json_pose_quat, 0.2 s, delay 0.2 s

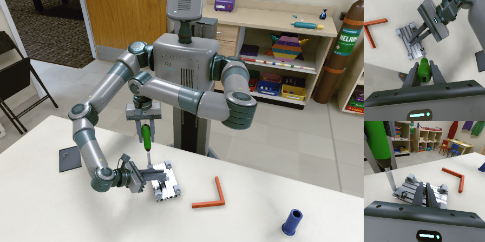R 528 72 61, -70 55 -46, 61 79 0, 10. L 482 -9 195, 0 -1 -100, 43 -90 0, 36. Base. Camera 1135 379 889, -73 -27 -63, -35 94 1
{"right": {"position": [0.528, 0.072, 0.061], "rotation": [0.492, -0.275, -0.808, -0.170], "gripper": 0.010}, "left": {"position": [0.482, -0.009, 0.195], "rotation": [0.003, 0.976, 0.220, -0.001], "gripper": 0.036}, "base": [0.000, 0.000, 0.000]}

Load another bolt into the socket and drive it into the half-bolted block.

{"right": {"position": [0.528, 0.072, 0.056], "rotation": [0.488, -0.278, -0.810, -0.168]}, "left": {"position": [0.482, -0.008, 0.187], "rotation": [0.003, 0.976, 0.219, 0.000], "gripper": 0.026}}
